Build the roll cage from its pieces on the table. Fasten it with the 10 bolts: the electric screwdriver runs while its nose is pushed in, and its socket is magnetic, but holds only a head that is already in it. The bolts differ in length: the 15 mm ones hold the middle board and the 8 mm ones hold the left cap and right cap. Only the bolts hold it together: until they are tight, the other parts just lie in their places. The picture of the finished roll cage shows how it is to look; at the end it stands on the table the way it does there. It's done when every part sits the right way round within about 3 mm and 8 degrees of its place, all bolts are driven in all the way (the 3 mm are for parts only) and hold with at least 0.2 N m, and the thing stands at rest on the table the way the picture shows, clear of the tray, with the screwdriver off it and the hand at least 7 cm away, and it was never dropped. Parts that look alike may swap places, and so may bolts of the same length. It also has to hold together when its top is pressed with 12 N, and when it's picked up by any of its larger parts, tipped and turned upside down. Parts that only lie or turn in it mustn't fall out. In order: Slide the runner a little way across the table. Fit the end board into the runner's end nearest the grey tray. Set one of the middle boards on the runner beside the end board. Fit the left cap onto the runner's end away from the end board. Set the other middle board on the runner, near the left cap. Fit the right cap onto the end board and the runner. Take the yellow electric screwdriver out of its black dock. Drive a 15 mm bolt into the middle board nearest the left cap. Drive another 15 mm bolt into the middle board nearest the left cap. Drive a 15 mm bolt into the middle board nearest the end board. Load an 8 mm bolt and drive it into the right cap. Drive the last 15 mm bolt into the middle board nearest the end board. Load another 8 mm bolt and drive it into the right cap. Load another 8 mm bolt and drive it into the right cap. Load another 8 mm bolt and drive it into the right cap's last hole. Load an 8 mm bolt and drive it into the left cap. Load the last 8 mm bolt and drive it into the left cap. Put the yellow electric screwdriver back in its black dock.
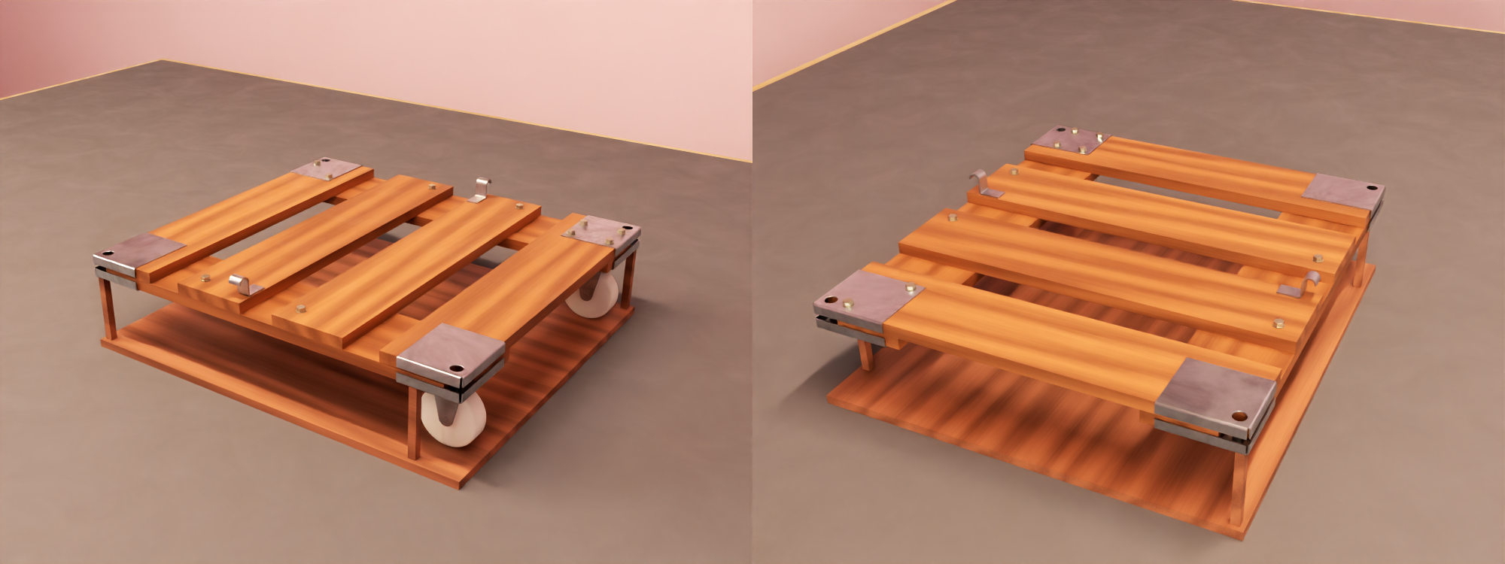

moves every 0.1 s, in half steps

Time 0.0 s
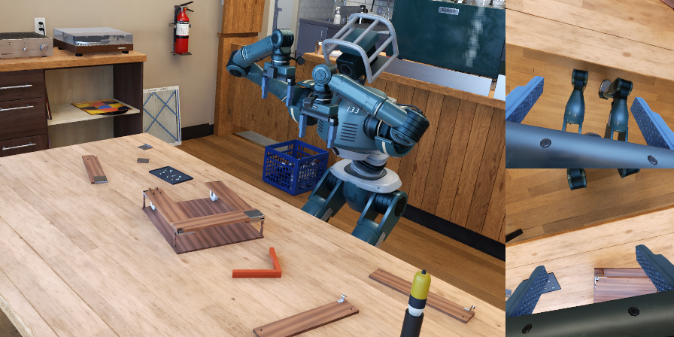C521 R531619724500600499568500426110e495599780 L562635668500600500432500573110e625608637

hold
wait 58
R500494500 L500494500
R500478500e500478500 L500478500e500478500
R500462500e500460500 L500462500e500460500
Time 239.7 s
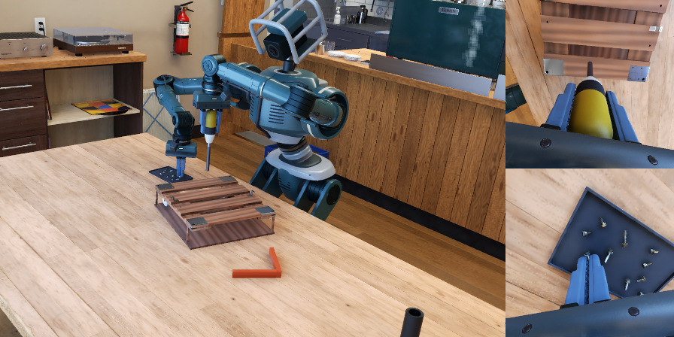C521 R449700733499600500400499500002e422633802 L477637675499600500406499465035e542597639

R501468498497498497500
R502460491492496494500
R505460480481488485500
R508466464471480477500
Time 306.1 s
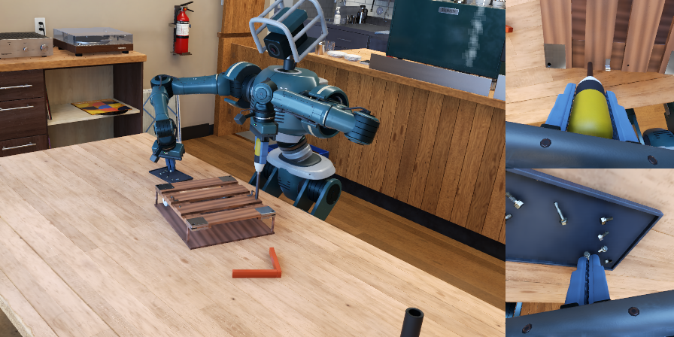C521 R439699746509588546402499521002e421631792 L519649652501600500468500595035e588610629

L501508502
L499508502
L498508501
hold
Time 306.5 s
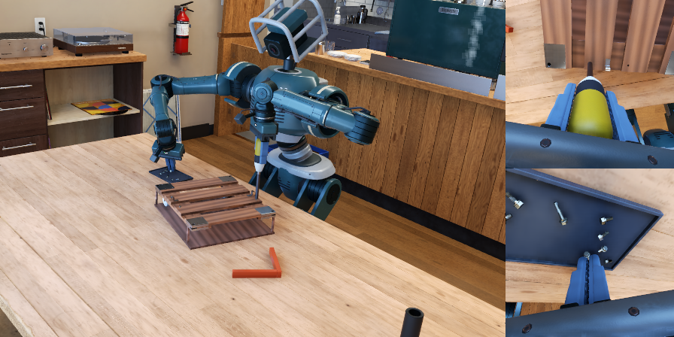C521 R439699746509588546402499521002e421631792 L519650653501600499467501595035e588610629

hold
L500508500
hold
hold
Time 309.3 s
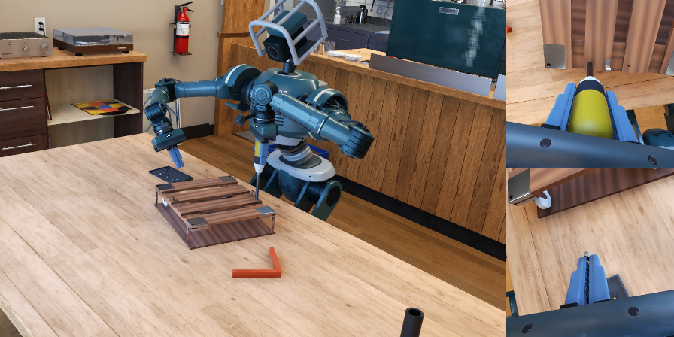C521 R452682708550578461421522443002e423638805 L519650652501600500468501595035e585619628

R516484439437484497500
R511490457456490498500 L500508500
R507496473473496500500
R504500486 L500508500
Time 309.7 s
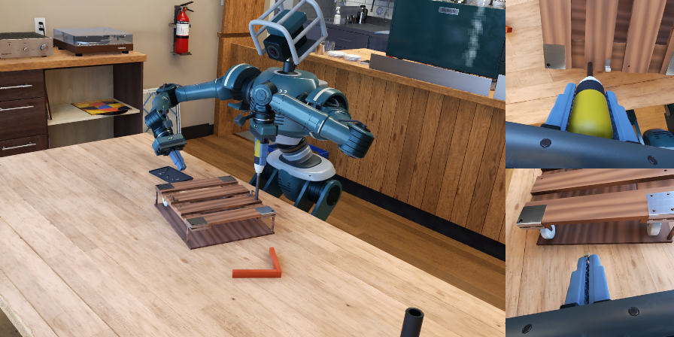C521 R455680699555561443426502432002e425643806 L519651652501600500467501595035e585619628

R501500498496500501500
R500500500
hold
hold
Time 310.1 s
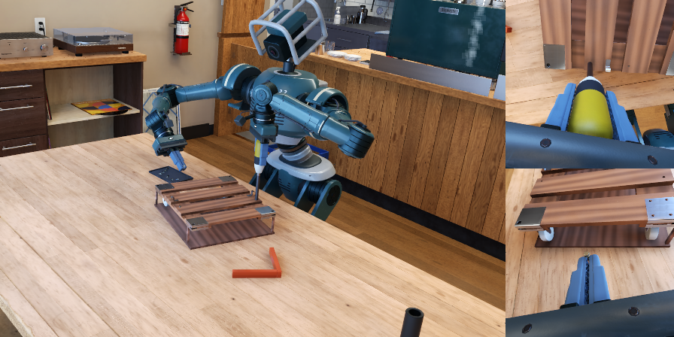C521 R455680698554559441426499432002e425644806 L519651652501600500467501595035e585619628

L500510500
L500508500
hold
L498508501
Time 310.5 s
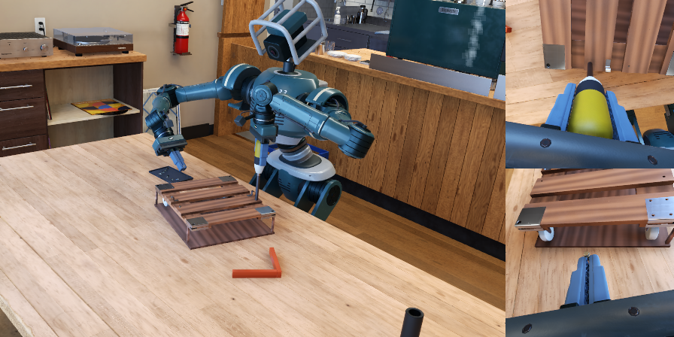C521 R455680698554560441426499432002e425644806 L519651652501600500467501595035e585619628

hold
hold
hold
hold
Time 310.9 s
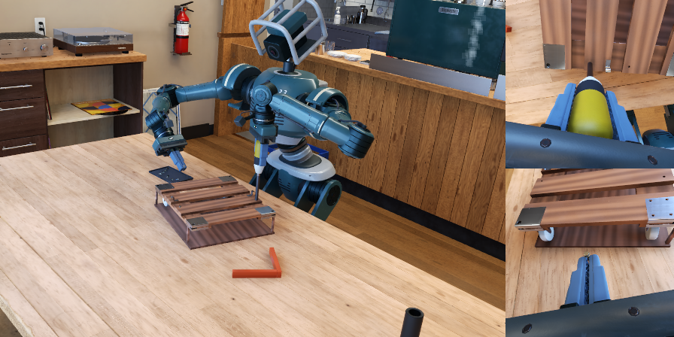C521 R455680698554560441426499432002e425644806 L519651652501600500467501594035e585620628

hold
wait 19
L500506500
L500502500
L500492500e507486502
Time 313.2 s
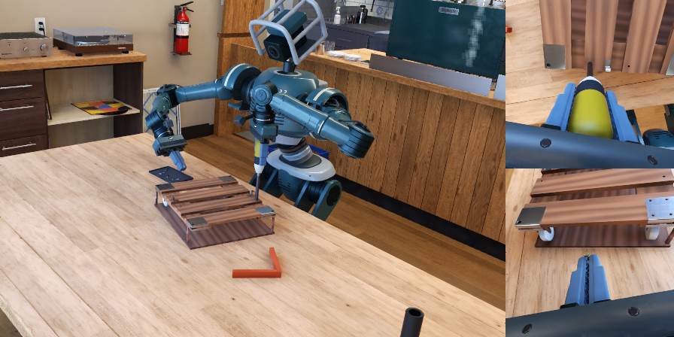C521 R455680698554560441426500432002e425644806 L519650652501600500468501595035e585619628

Re498500499 L500482500e507472502
L497468503e501464504
L493450506e493454504
L480452516e476454505
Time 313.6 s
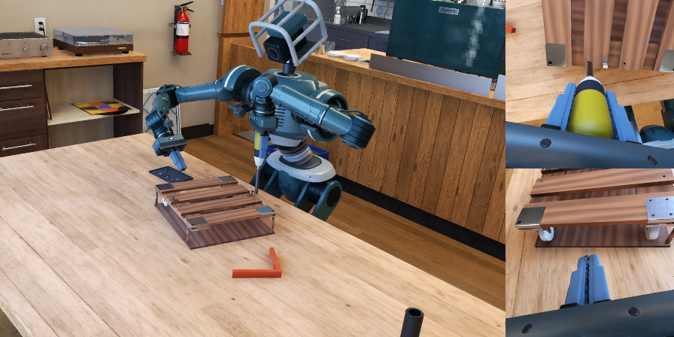C521 R455680698554560441426500432002e424644806 L518643653501600500468501595035e585613628

L464458525
L445472539e439454505
L432484547e427452508
L425492551
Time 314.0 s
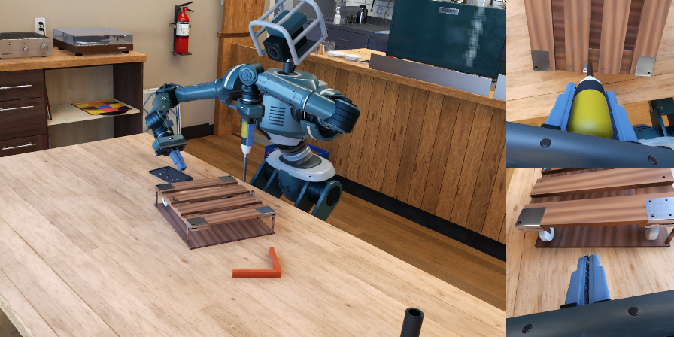C521 R455680698554560441426500432002e425643806 L506638662502600500468501595035e573603630

L426496553
L422494556e413480523
L417490559501502502500
L417490557
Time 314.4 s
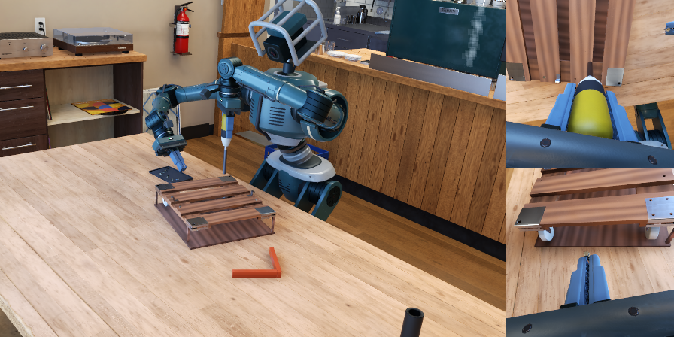C521 R455680698554560441426500432002e425644806 L489637673501600500468501595035e554598634

L422492554
L422494554e421484544
L418494555
L415492558
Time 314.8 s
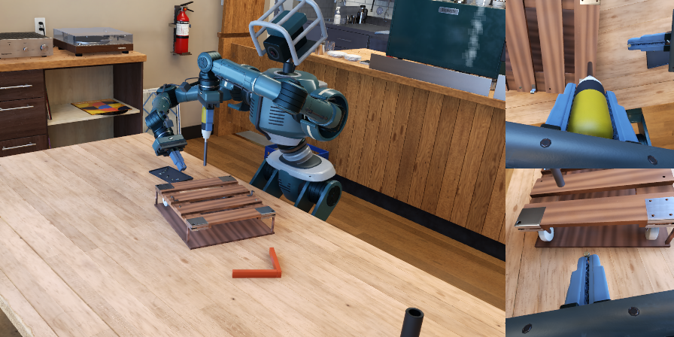C521 R455680698554560441426500432002e425643806 L472636685501600500468501595035e536595644

L419494557501500502500
L425494551
L433496542
L451498533
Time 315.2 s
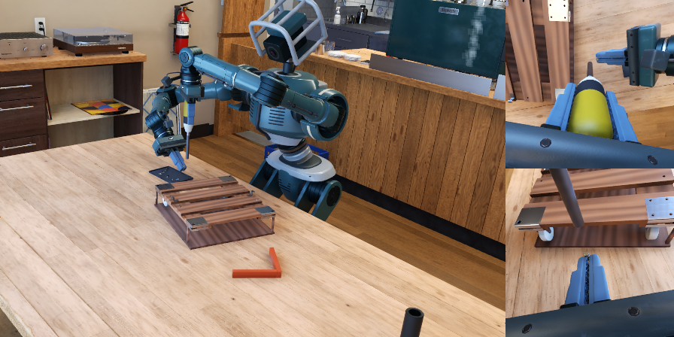C521 R455680698554560441426500432002e425644806 L457636696501600500468500595035e521595657

L469498522
L484498509
hold
L500498500
hold
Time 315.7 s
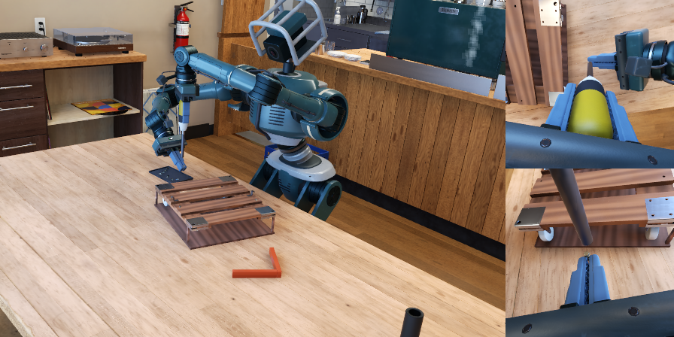C521 R455680698554560441426500432002e425644806 L454636698501600500468500595035e518595661

hold
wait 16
L501502502
L503508503
L505514503
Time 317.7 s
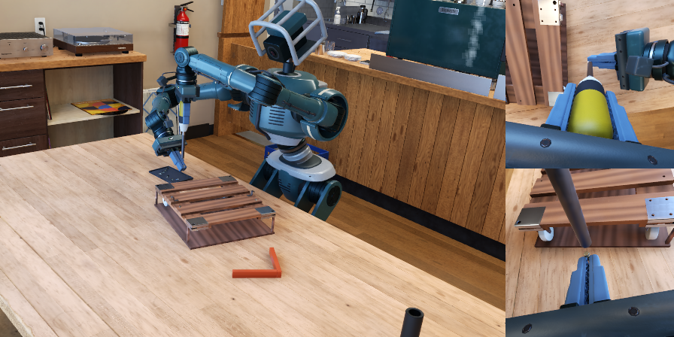C521 R455680698554560441426500432002e425644806 L455637698500600500468500595035e518595661

L506518500
L506520500
L506516500
L504508501
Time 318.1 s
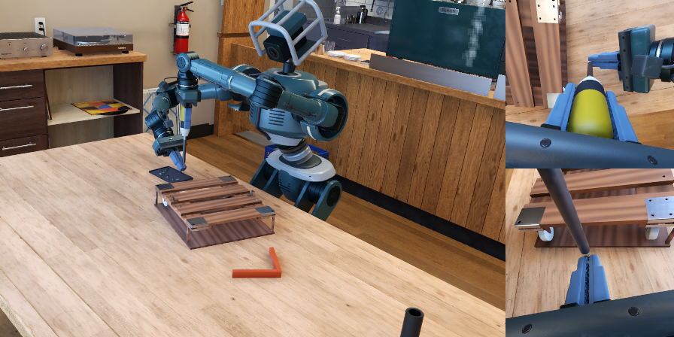C521 R455680698554560441426500432002e425644806 L456641698500600500468500595035e518597659

hold
hold
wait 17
L500504500
L500508500
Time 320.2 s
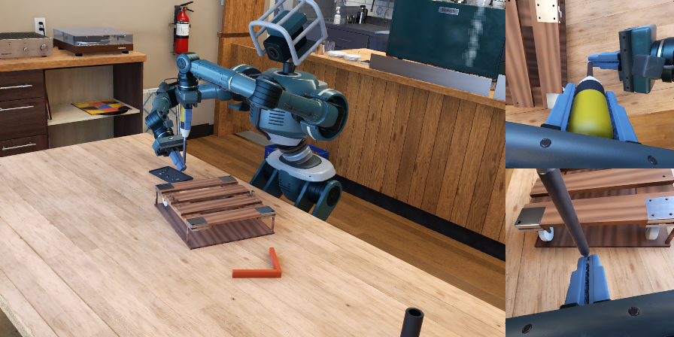C521 R455680698554560441426500432002e425644806 L456642698500600500468500595035e518598659

L500510500
L498506499
L499502498
L502502499
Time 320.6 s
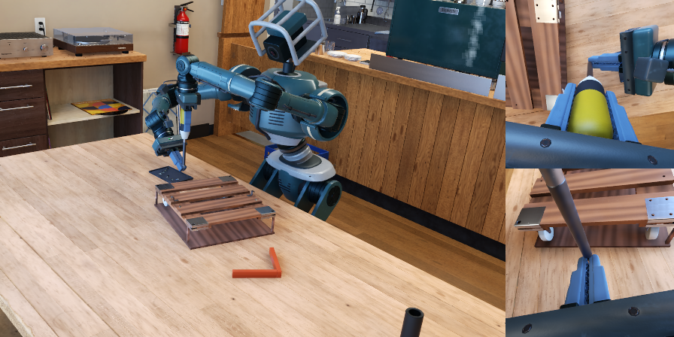C521 R455680698554560441426500432002e425644806 L456643698500600500468500595035e518598658

L502502501500488500500
R500498500 L501504502500472500500
L501502504500462500500
L499502504500460500500
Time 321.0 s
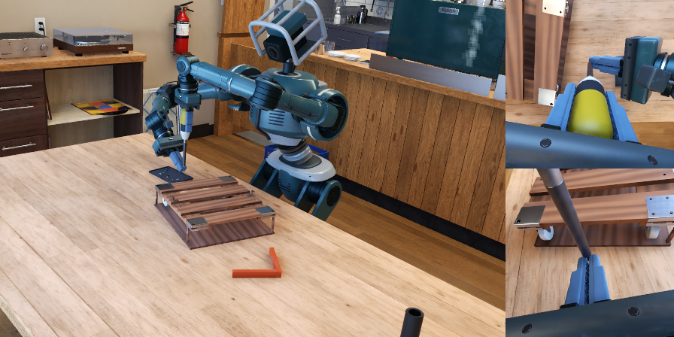C521 R455680698554560441426500432002e425644806 L456643698500600500453500588035e518598658

L499500502500460500500
L496500501501460502500
L498500501501462502500
L500500500501462502500
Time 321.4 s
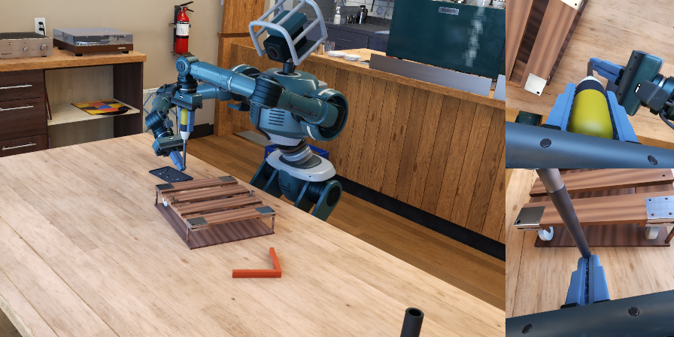C521 R455680698554560441426500432002e425643806 L456644698501600499427501569035e518597659

L500500500501460502500
L500500500502460501500
L500500500502460501500
L498500501500460500500
